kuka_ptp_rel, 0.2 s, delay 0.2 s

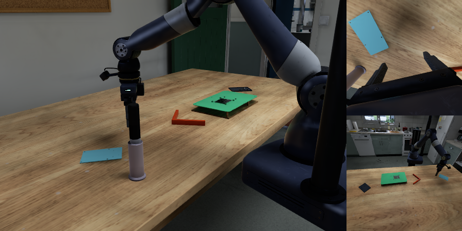R joints -35 49 66 0 65 -22, 509 315 94, 0 -1 -100, 84 -54 0, 102. Torso joints 430. Base. Camera -328 726 417, 78 -54 -33, -57 -82 -1

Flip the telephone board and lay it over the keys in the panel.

PTP_REL {A1 -3.30, A2 3.27, A3 -4.16, A4 -0.05, A5 0.51, A6 1.69}
